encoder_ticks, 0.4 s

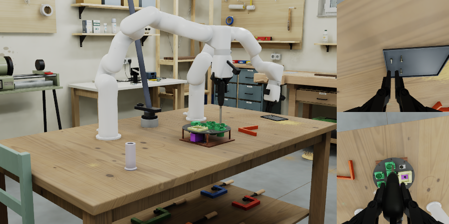R joints 66 19 -38 90 11 75 33, 524 -20 269, 1 -1 -100, -13 -99 1, 31. L joints -33 26 -27 114 18 56 0, 323 727 56, -6 -21 -98, 94 -33 1, 8. Camera 1681 -1496 498, -70 69 -18, 70 72 0
2797,2266,1614,3072,2178,2898,2428,31,1677,2345,1736,3347,2250,2684,2050,8

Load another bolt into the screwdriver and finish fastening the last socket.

2797,2266,1613,3072,2178,2898,2428,0,1679,2346,1733,3346,2248,2681,2058,9
